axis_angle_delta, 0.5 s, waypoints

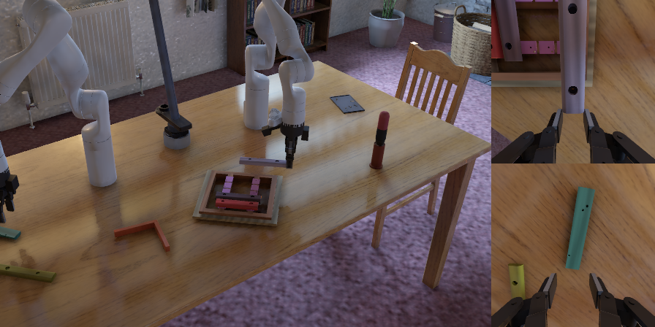R 177 -676 98, 0 0 -100, -72 69 0, 49. L 465 152 115, 0 0 -100, -72 70 0, 31. Camera 1621 -916 1126, -66 51 -55, 60 80 2

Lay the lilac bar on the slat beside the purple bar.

right position: -5.1 -3.4 -2.8; rotation: 0.00 -0.01 -1.00 9.2
left position: 1.4 -9.9 -2.8; rotation: -0.59 -0.76 -0.27 0.2; gripper: 2.1
